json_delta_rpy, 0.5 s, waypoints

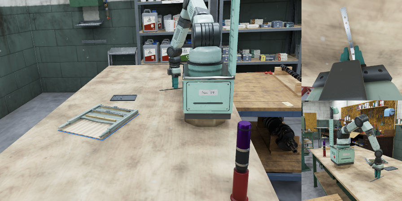R 157 -483 781, 0 1 -100, 32 -95 -1, 21. Camera 81 1213 1284, 13 -93 -33, -99 -12 -5

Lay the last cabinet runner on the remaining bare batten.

{"arm": {"position": {"x": -1.1, "y": -0.6, "z": -4.0}, "rotation": {"roll": -0.1, "pitch": 0.0, "yaw": 0.0}}}
